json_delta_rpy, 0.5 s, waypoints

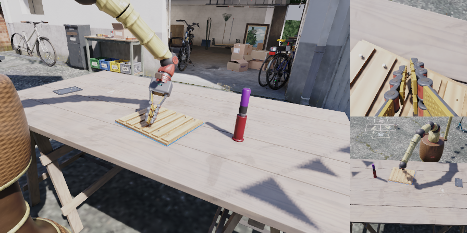R 465 -450 57, -65 -5 -76, -24 96 14, 6. Base. Camera -214 -897 437, 82 40 -41, 45 -89 4

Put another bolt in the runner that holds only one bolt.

{"arm": {"position": {"x": 0.0, "y": 0.0, "z": -8.0}, "rotation": {"roll": -0.3, "pitch": -0.2, "yaw": 0.1}, "grip": 0.02}, "base": {"forward": 0.0, "left": 0.6, "turn_left": 0.0}}
